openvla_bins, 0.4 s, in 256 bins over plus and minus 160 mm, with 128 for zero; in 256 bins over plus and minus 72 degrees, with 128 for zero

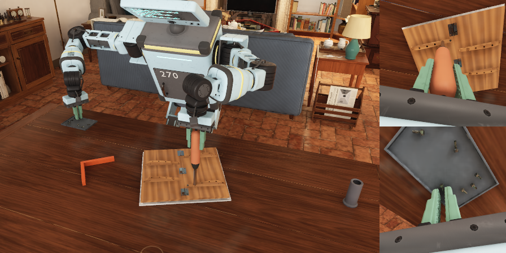R -564 -51 1629, -4 85 53, -75 32 -57, 9. L 21 60 1081, -1 87 49, -94 -18 29, 32. Base. Camera 784, 1 -87 -50

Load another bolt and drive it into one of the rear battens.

128 128 128 128 128 128 28 128 128 128 128 128 128 1 128 128 128
